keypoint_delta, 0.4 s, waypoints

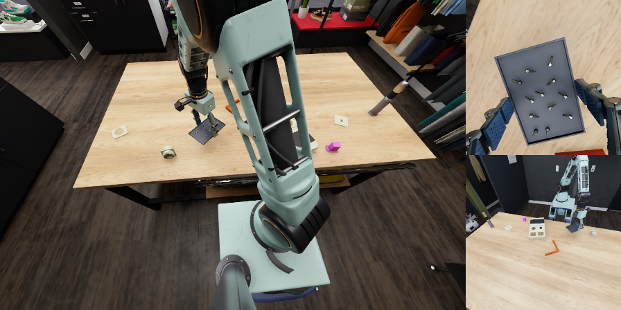R -118 544 459, 0 100 0, -77 0 64, 95. Base. Camera 1427, 0 87 50, 100 0 0

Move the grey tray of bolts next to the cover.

R500497500494500505506500494 B500475500
